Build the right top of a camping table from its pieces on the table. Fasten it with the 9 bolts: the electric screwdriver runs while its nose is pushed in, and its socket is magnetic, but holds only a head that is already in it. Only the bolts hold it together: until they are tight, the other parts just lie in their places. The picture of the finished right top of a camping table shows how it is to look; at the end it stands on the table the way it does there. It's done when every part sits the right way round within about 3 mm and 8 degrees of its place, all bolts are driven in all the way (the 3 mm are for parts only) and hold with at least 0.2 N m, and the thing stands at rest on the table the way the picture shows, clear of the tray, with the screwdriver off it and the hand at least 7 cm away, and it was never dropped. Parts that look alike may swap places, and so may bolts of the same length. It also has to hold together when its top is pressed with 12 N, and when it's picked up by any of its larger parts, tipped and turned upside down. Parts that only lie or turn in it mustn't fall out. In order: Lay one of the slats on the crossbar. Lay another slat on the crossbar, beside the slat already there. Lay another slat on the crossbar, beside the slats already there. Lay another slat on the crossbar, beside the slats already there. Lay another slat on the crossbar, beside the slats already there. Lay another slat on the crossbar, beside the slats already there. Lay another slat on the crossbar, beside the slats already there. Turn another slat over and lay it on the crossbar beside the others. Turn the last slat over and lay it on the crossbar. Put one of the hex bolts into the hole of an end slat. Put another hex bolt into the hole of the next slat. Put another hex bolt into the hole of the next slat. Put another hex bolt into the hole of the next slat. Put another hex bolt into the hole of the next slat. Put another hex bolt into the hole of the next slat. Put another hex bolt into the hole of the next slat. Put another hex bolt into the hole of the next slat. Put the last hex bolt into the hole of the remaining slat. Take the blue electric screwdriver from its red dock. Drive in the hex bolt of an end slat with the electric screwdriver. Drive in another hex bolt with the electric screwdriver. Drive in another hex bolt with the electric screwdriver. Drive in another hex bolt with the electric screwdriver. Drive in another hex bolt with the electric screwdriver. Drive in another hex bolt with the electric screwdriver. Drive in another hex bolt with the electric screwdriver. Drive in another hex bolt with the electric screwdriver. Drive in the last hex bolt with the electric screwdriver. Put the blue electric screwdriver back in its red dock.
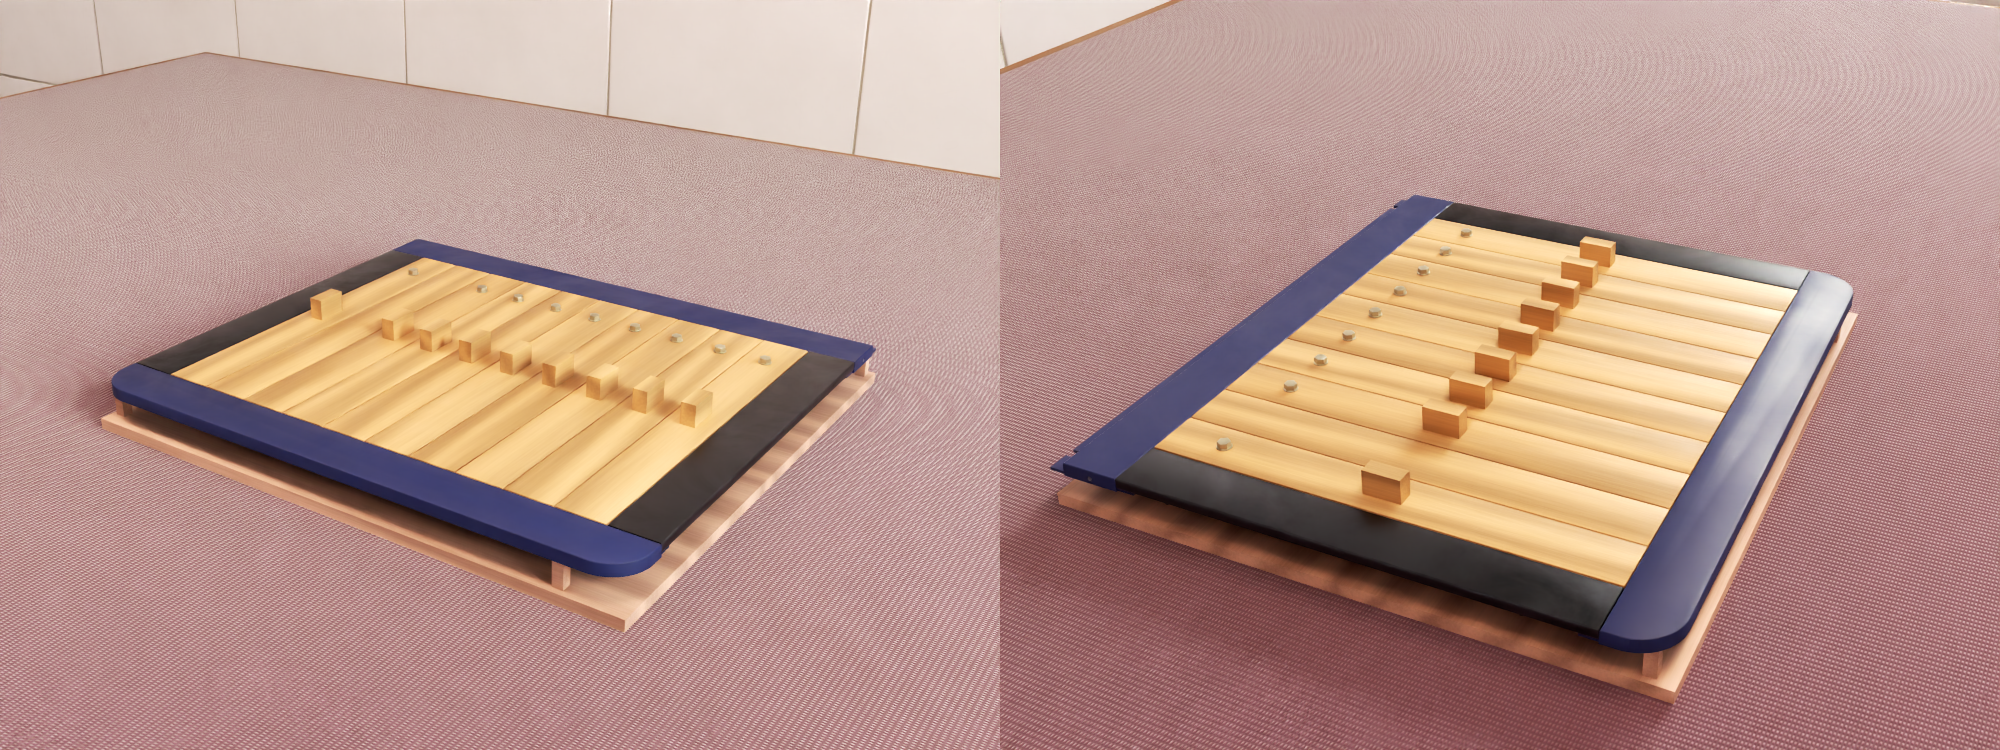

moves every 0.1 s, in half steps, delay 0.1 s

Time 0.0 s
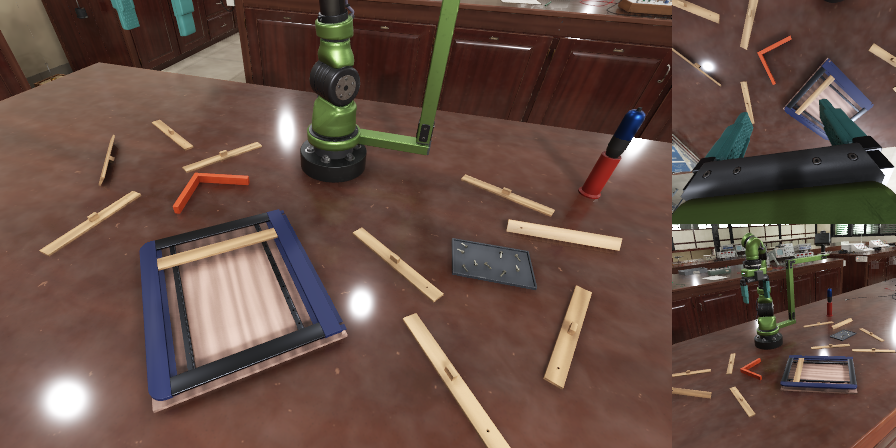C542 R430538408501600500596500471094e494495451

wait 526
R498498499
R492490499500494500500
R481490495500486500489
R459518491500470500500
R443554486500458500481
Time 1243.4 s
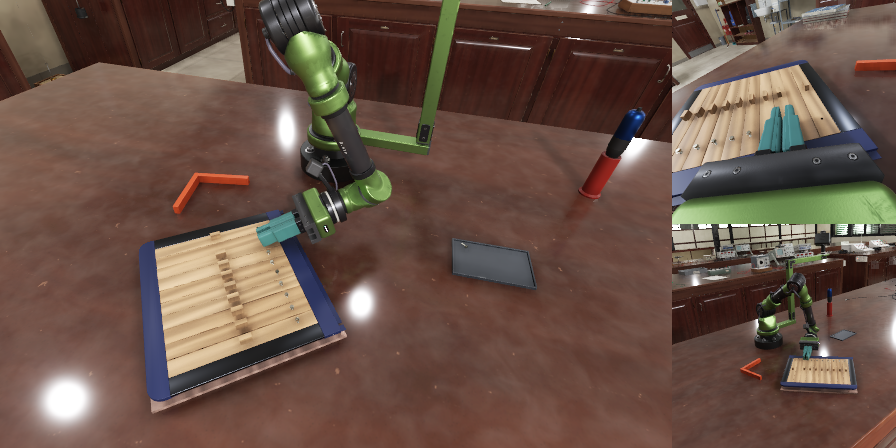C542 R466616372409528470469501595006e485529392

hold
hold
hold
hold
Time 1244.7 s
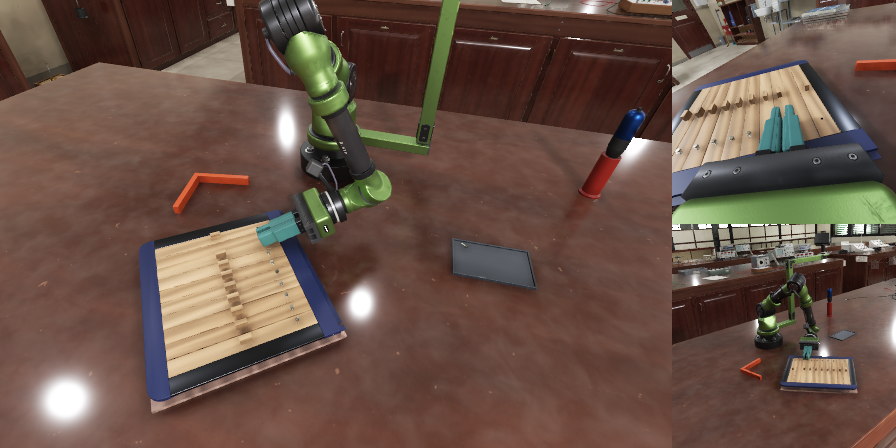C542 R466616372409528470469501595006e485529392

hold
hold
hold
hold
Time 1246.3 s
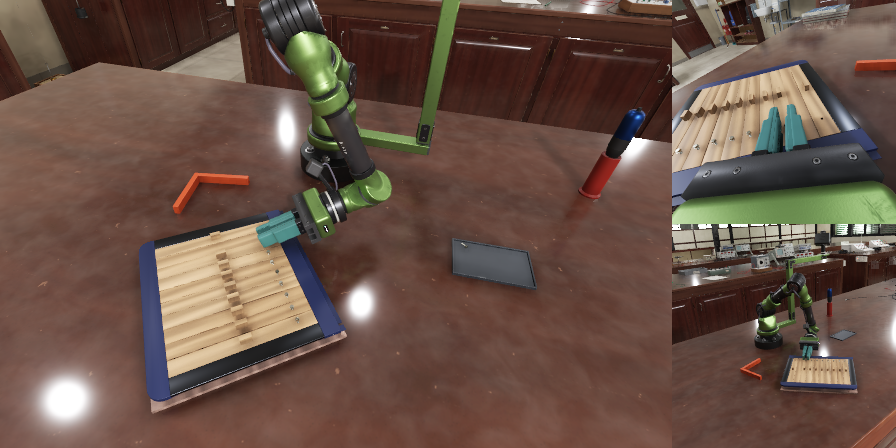C542 R466616372409528470469501595011e485529392

R500484500
R500466500
R504448501501502498500e492454540
R515430506500506494500
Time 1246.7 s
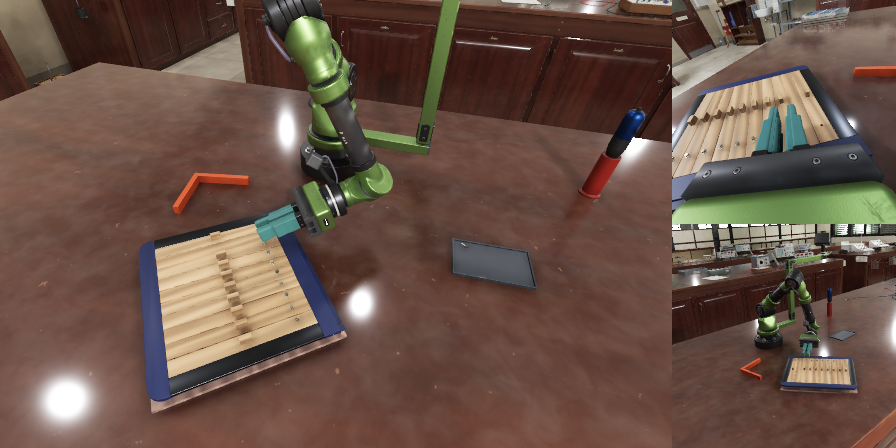C542 R466610372409529470469501595011e485526395

R530416511502514488500
R546414519504522482500e505432579
R559418526504528478500
R567426531503530475500
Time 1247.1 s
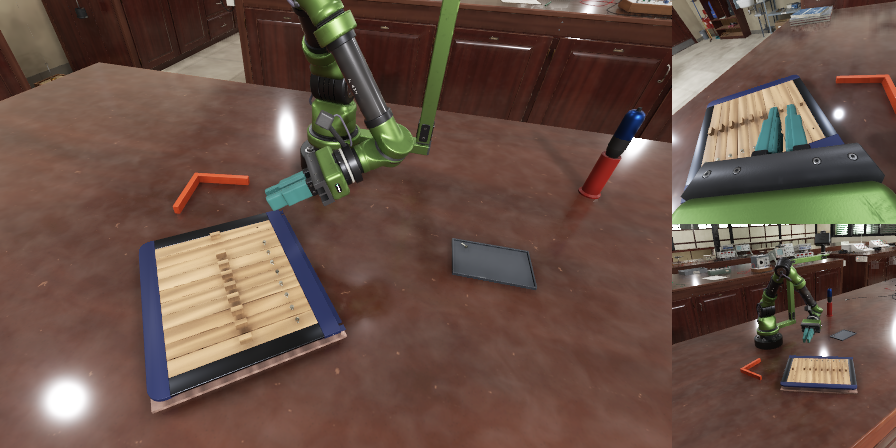C542 R474593375410539481481502598011e484512410

R576430532501534473500e516464555
R580434532500536470500
R583438530498536470500
R589444531497538467500
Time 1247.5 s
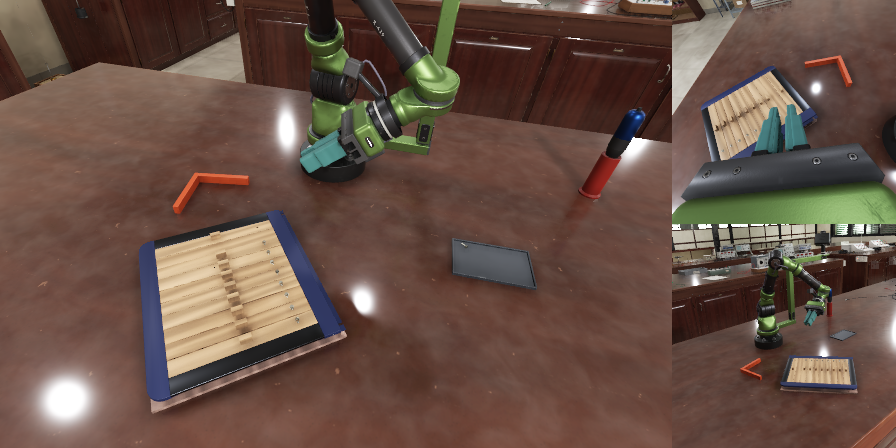C542 R490579382418557503505503600011e488503422

R599452526495542466500e511496504
R610468519492546465500
R617486513489548462500
R620506504484548462500e489526449
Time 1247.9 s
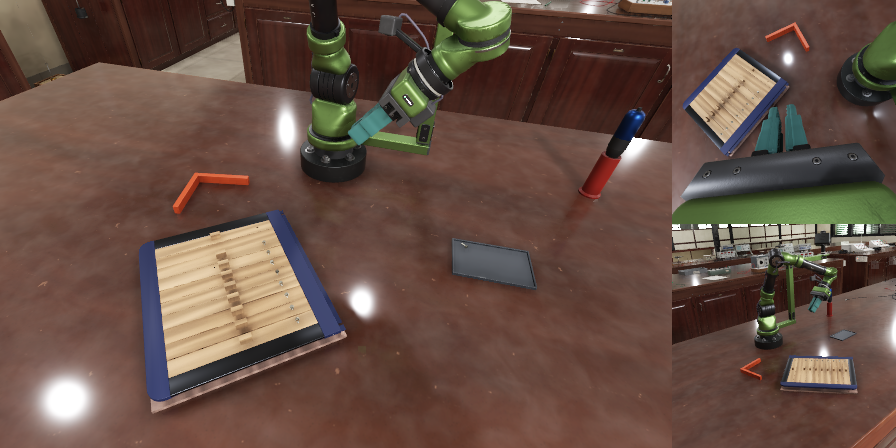C542 R512570387439576521535503594011e491502424

R617524496482548463500
R609542487480546467500
R601556482479544471500e489544436
R594568477477540475500
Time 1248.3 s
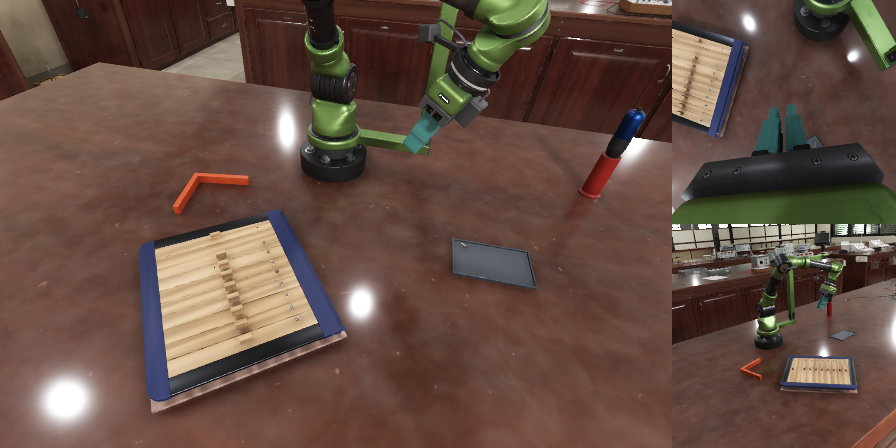C542 R535575386467591525564502577011e489508413

R587576472477538477500
R583580471476536478500
R581582472477534481500e513544452
R579584471476532483500
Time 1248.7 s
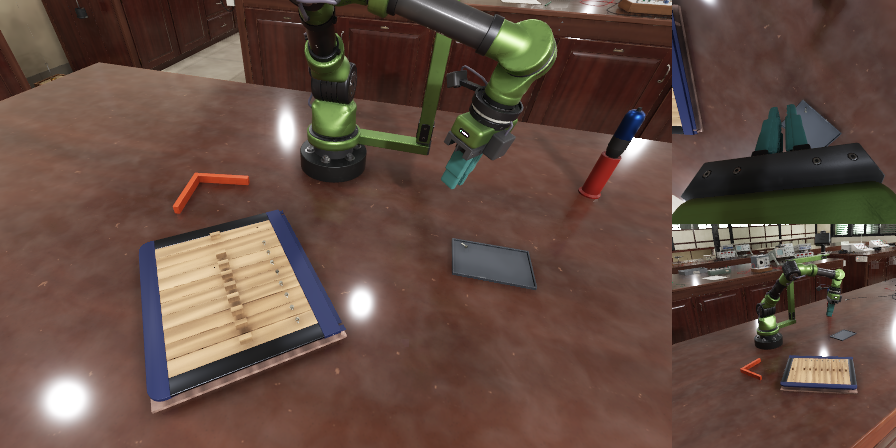C542 R554591380488598515582502557011e490517402

R570588472478530485500
R555590478483524489500
R538586484488516491500e523542466
R520570492493508495500
